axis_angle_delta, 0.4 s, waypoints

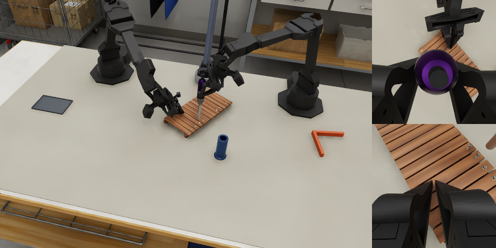R 305 -52 35, -32 55 -77, 87 50 -1, 4. L 347 30 186, 12 -43 -89, -96 -26 0, 30. Camera 1261 138 887, -72 -12 -69, -21 98 4

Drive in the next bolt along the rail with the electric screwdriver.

right position: 0.0 0.0 0.0; rotation: 0.73 -0.67 -0.09 0.1
left position: -0.1 0.2 -0.3; rotation: 0.22 0.48 0.85 0.1; gripper: 2.5
